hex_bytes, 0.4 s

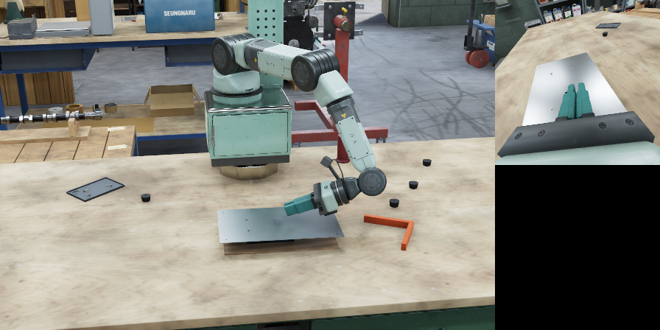R 97 769 1581, -93 36 7, 8 0 100, 6. Camera 838, -1 38 93, 100 2 0

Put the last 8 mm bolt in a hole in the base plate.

7DC81B81A800800800F60
